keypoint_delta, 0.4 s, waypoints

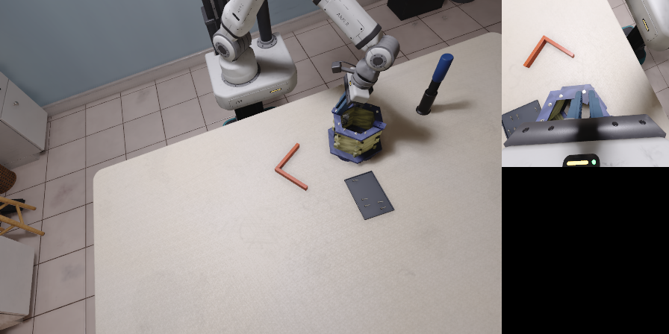R 152 782 661, -40 92 4, 6 -2 100, 12. Base. Camera 937, -15 85 51, 98 17 0

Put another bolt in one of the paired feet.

R499492498502502499502502499 B500500500
